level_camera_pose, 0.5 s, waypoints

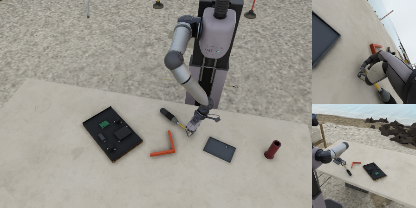R 180 1111 743, -5 100 5, -73 0 -68, 0, tips 15 34 90, 16 45 91, 6 36 57, -8 35 51. Base. Camera 1125, -1 76 65, 100 1 0
R545778436495600505427500432000t500500500i500500500m500500500r500500500 B500500500

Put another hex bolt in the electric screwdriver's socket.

R544778436495600505427500432000t500502499i500499499
